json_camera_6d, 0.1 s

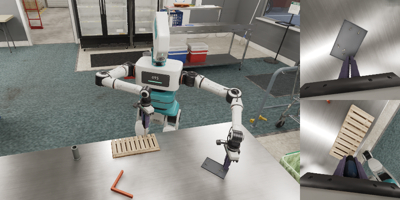R -32 166 1356, -3 84 55, -55 -47 69, 30. L 472 416 1240, -2 83 55, 5 -55 83, 6. Base. Camera 1035, 3 -83 -55
{"right": {"position": [-0.032, 0.166, 1.356], "rotation": [-0.833, 0.284, -0.474, -0.552, -0.470, 0.689], "gripper": 0.030}, "left": {"position": [0.472, 0.416, 1.240], "rotation": [-0.999, -0.045, 0.027, 0.047, -0.550, 0.834], "gripper": 0.006}, "base": [0.000, 0.000, 0.000]}

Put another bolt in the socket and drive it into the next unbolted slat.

{"right": {"position": [-0.032, 0.166, 1.355], "rotation": [-0.833, 0.284, -0.475, -0.552, -0.469, 0.689], "gripper": 0.000}, "left": {"position": [0.472, 0.418, 1.240], "rotation": [-0.999, -0.047, 0.027, 0.048, -0.548, 0.835], "gripper": 0.000}, "base": [0.000, 0.000, 0.000]}
